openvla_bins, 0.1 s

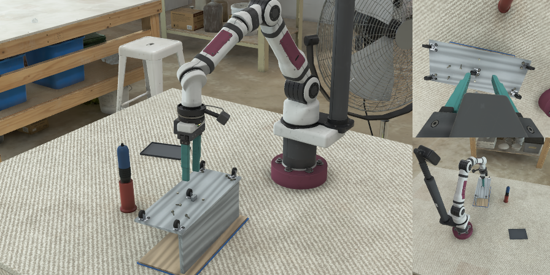R -38 84 1527, -2 93 37, 39 -34 85, 50. Camera 887, -3 -91 -41

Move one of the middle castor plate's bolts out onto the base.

129 130 127 130 106 114 160
